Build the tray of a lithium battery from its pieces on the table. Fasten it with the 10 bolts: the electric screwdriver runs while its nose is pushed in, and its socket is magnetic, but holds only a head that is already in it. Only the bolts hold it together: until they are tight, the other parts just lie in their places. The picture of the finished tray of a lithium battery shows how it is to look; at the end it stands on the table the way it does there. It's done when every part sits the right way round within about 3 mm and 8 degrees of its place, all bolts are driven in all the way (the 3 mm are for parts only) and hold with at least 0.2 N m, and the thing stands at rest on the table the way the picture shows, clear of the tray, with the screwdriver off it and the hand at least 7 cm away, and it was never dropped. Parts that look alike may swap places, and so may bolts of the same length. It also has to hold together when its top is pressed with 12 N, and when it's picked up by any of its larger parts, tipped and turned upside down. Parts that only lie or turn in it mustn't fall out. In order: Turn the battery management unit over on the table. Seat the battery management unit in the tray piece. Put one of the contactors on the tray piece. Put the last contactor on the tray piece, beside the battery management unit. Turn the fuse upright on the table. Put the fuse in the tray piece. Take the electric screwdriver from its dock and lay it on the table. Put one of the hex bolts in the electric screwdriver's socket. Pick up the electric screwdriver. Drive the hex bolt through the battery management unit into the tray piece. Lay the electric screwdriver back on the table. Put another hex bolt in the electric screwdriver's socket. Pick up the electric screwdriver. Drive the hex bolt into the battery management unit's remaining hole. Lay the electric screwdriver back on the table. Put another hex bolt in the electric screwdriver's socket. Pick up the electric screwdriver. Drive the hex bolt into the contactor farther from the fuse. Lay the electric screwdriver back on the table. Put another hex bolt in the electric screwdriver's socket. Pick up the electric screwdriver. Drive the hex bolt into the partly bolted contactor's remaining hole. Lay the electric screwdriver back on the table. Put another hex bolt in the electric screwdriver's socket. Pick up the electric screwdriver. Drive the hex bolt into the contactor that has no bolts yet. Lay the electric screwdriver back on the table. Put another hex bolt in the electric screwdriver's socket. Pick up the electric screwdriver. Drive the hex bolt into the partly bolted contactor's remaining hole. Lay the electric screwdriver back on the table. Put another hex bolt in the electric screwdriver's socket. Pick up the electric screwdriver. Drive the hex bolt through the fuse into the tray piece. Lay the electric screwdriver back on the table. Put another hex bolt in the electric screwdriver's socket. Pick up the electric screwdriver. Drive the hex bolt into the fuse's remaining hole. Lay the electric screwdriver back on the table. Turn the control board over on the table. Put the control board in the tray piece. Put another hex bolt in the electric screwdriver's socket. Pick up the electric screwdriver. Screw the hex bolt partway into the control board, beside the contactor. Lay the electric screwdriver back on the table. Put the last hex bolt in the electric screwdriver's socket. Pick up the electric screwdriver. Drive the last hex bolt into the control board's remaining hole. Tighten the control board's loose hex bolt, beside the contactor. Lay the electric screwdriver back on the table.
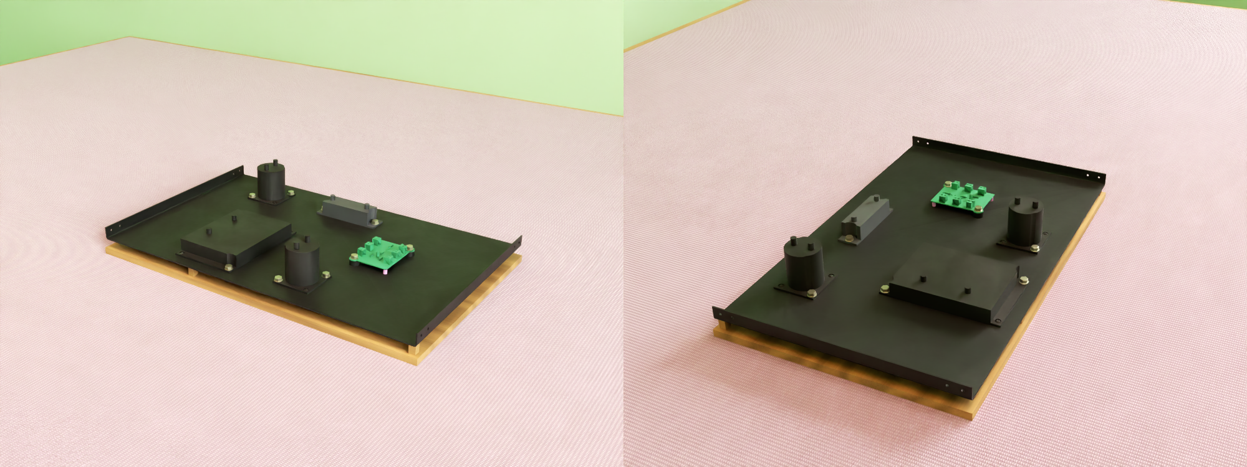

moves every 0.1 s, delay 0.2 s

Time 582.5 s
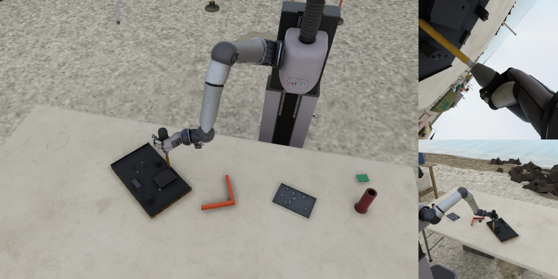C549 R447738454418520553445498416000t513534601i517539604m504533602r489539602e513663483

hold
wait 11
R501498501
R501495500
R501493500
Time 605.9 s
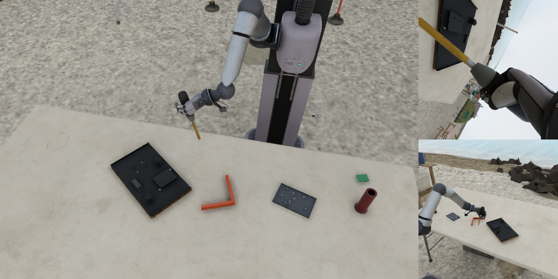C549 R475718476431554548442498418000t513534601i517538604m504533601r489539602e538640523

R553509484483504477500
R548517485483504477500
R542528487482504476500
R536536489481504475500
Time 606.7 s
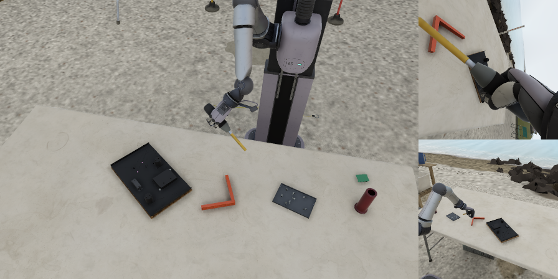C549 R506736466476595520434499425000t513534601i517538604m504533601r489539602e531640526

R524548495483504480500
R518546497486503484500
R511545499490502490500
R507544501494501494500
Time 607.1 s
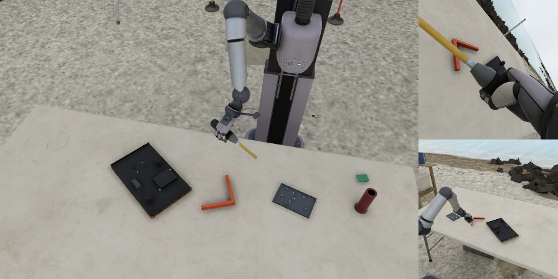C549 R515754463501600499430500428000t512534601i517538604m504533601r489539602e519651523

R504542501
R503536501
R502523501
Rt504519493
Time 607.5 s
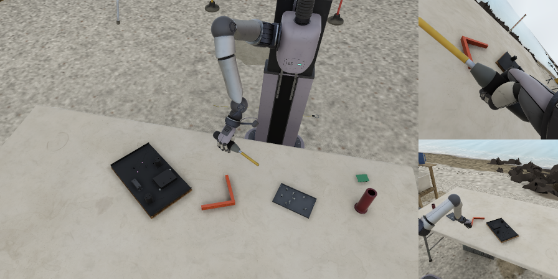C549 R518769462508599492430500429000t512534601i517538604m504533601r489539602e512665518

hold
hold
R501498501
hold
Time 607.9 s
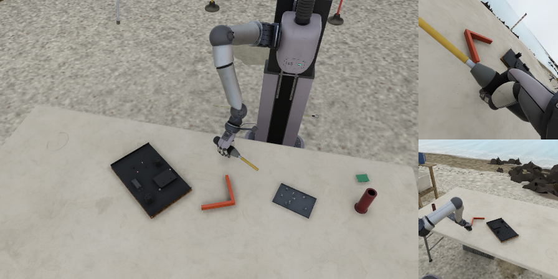C549 R518774462508599492429500429000t513534601i517538604m504533601r489539602e512667517

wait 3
R501499501e497503501
R501501500
R500503501
R500504501
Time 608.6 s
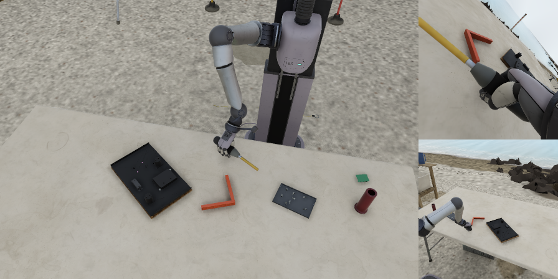C549 R518774462508599492430500429000t513534601i517538604m504533601r489539602e511668518

R500504501
R500504501
R501504501
R502504501
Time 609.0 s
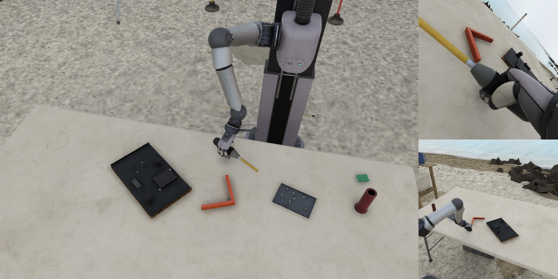C549 R517776463508599492430500429000t513534601i517538604m504533601r489539602e511670517

R502504501
R502504500
R501504500
R501504500
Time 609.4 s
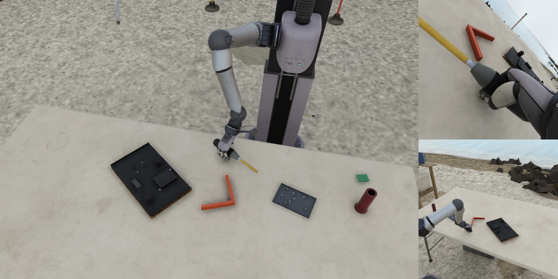C549 R518779463508599492430500429000t513534601i517538604m504533601r489539602e510672516

R501497501t504520492
R502497501
hold
Rr500499500
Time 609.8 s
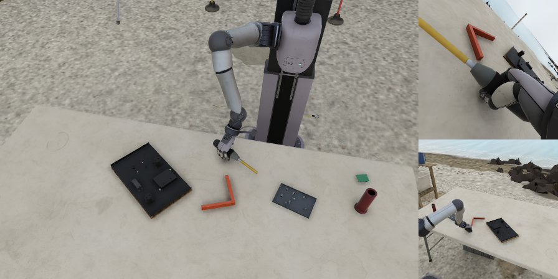C549 R518779463508599492430500429000t513534601i517538604m504533601r489538602e511672516

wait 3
R500499500t503514495i498481489m500498498
Rt501504499i499494498m500499500
Rt500499500i500501500m500501500r500501500
Rt499498500i500501499m500502500r499504500
Rt499498500i500499498m500504500r500505500
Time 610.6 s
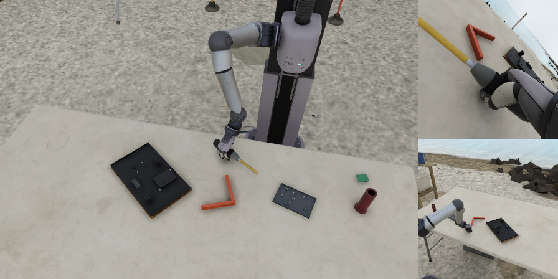C549 R518779462508599492430500429000t513533601i517542605m504533602r490536602e511672516

Rt499498500i500499498m499505501r500505500
hold
Rt499499500i500501498
Rt499497501i501507499m500507501r499508501
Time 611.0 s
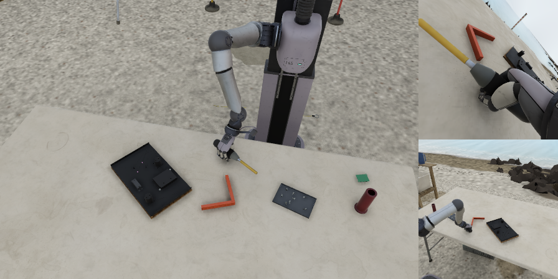C549 R517779462508599492430500429000t513528601i517544605m504537602r489541601e511672516

Rt499494502i500509499m500513502r499515502
Rt500492502i500510500m500513502r499515501
Rt500493502i500507500m500510502r501512500
Rt501493502i500506501m500508502r501511500
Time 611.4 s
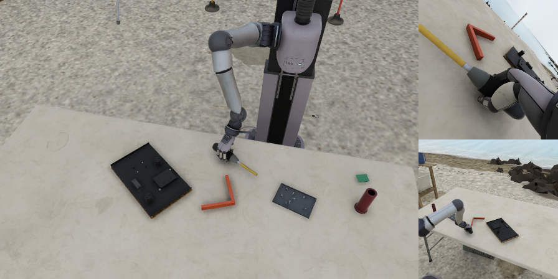C549 R518779462508599492429500429014t512523603i518552604m503546603r489549602e511672516

R501499500i500503501m500507501r501506500
Rt501511499m500501501r500495500
Rt502523495i500495499m500496499r500491500
Rt503532491i499489498m500492498
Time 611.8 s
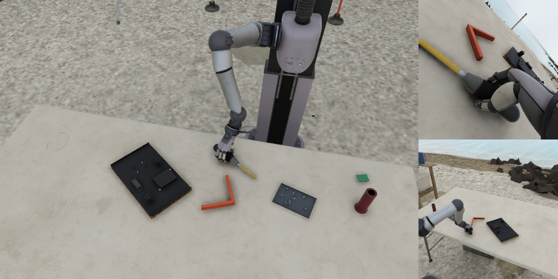C549 R518779462508599492430500429030t512514605i518559604m503555605r490561602e511672516

Rt503536486i499484496m501487496r500496499
Rt501532488i499485496m501490497r500495498
Rt499525491i500489497m501491497
Rt498515496i500493499m500494499r500497499
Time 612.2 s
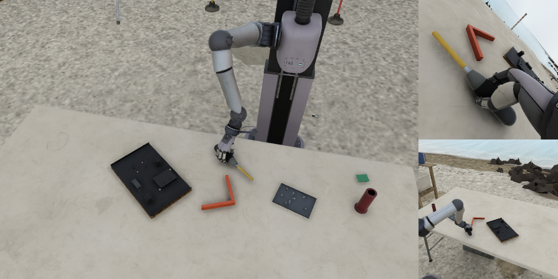C549 R518779462508599492429500429023t515521605i517558605m503555605r489555602e511672516

Rt499504500i500498500m500498500r500499500
Rt500499500i500501500m500501500r500501500
Rt500499500i500502500m500502500r500503500
Rt500499499i500504500m500504500r500504500
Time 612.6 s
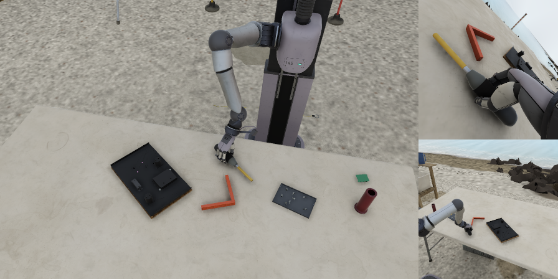C549 R518778462508599492430500429026t515518605i517559605m503555605r489554602e511672516

Ri500503500
Ri500499500m500504501
Rt500501500m500504501
Rt500499500i500501500m500509501r500506500
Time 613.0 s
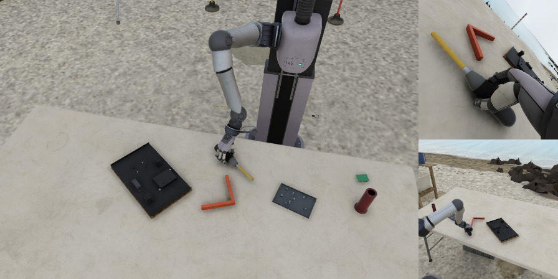C549 R518779463508599492430500429031t515516605i517562605m503556604r489558602e511672516

Rt499499500m500510501
Rt498499500m501510501
Ri501502500
Rt499497500i501504500m501508501r501503500
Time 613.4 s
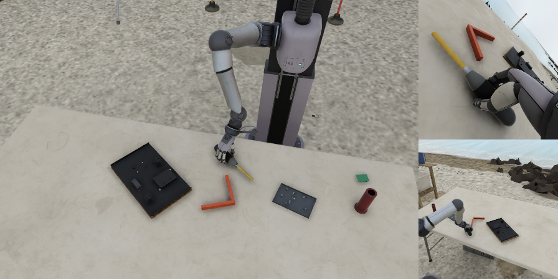C549 R518779462508599492430500429035t514515605i517562605m503563605r489563602e511672516

Rm500507501
Ri500503500m500507501
Ri500501500r500501500
hold
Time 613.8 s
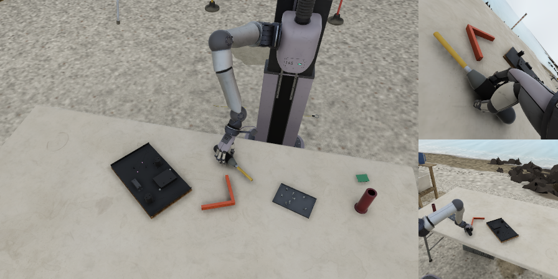C549 R518778462508599492429500429041t513513605i518566605m504568605r490566602e511672516

Rm499502501
hold
Rm499501501
Rm499500501
hold
Rm500499501
Rt500497500i500503500m500502500r500503500
R501498501501500500500t500495500i500505500m500505500r500505500
R501493501501500501500t500497500i500502500m500503500r500503500
R501485500502500502500t500493500i500507500m500509500r500507500
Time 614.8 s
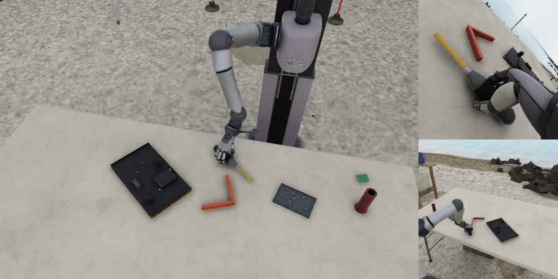C549 R518778462508599492430500429047t513510605i518569605m503570606r490569602e511671516

R501478499503500504500m500505500
R502471499505499506500m500503500
R502466501507499507500
R502472501506499506500m500499500
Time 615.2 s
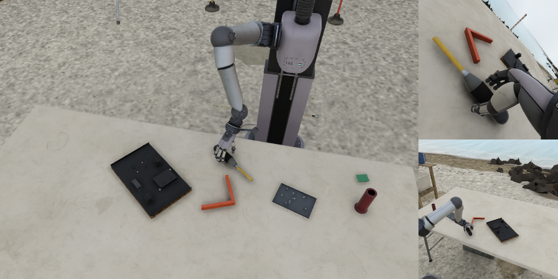C549 R517772462504600495430499429060t513504605i518575605m503577606r490575602e515665516

hold
R501494501
hold
hold
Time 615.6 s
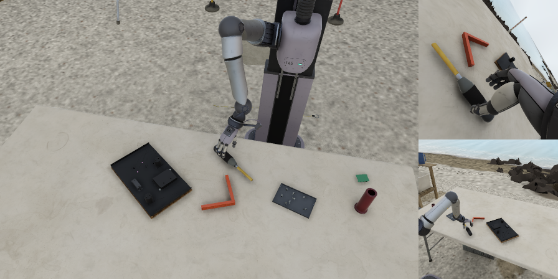C549 R518765463499600500431500428060t513503605i518576605m503576606r490576602e520658516

hold
hold
hold
R501499500
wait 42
B503505500
B509515500
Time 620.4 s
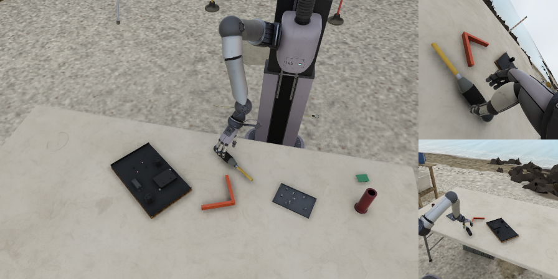C549 R518765463499600500430500428060t513503605i518576605m503576606r490576602e520658516

B517526500
B523536500
B528544500
B531549500
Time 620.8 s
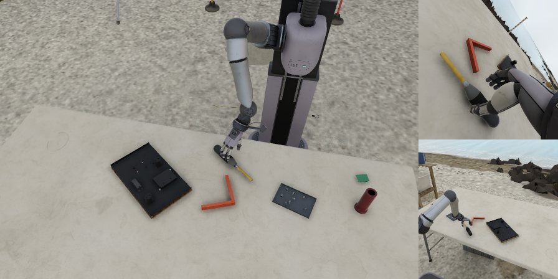C549 R526765454499600500431500428060t513503605i518576605m503576606r490576602e529658507

B533551500
B533551500
B531549500
B528544500
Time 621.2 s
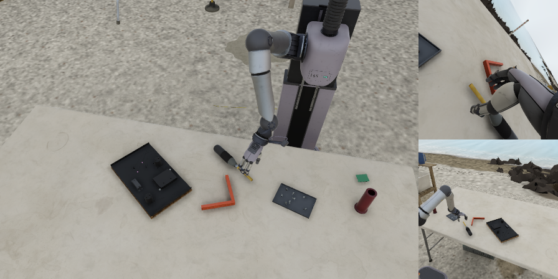C549 R545765435499600501431500428060t513503605i518576605m503576606r490576602e547658488

B524537500
B518528500
B511517500
hold
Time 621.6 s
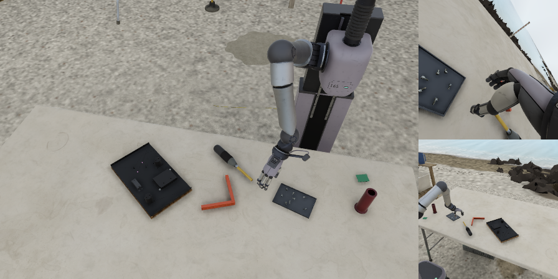C549 R559765421499600501430500428060t513503605i518576605m503576606r490576602e561658474

hold
hold
hold
hold
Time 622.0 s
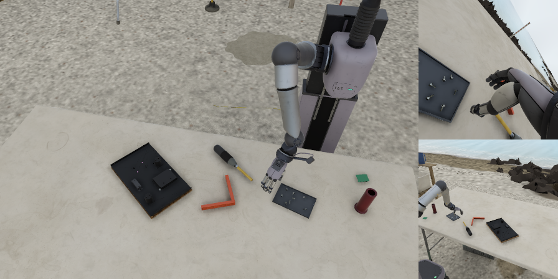C549 R559765420499600500430500428060t513503605i518576605m503576606r490576602e562658473

hold
hold
hold
hold
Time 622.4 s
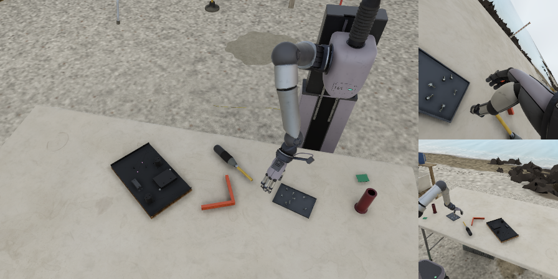C549 R560765420499600501430500428060t513503605i518576605m503576606r490576602e562658473

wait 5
Rm500499499
Rt500497500i499504500m500490497r500496500
Rt500492500i497508500m500474487r500480494
Rt500488499i496511499m501464468r501462476
Rt500489498i496509498m502472463r502463462
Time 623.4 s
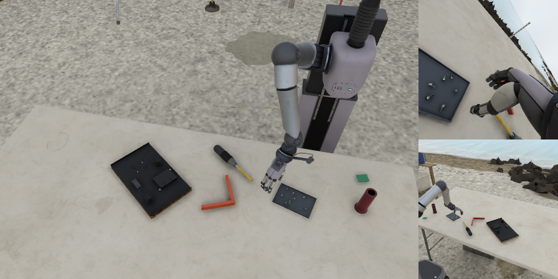C549 R560765420499600500430500428060t513500605i517580606m503565602r490569601e562658473

Rm501486474r502479464
Rt500497499
Rm500499495r501499492
Rm500500496r500500495
